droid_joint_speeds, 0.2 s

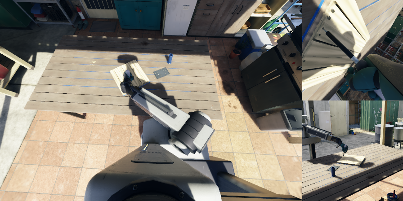R joints -50 69 33 -70 -42 -7, 551 349 124, 77 -54 -32, 42 82 -38, 0, tips 35 65 102, 18 32 74, 5 29 74, -9 26 69, -20 27 70. Torso joints 690. Base. Camera 9 174 884, 36 1 -93, 3 -100 0

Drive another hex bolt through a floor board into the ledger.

[0.01, 0.00, 0.004, 0.00, 0.01, -0.01, 1.00, 0.000, 0.000, 0.000, 0.000, 0.000, 0.000, 0.000, 0.000, 0.000, 0.000, 0.000, 0.000, 0.000, 0.000, 0.000, 0.000, 0.000, 0.000, 0.00]
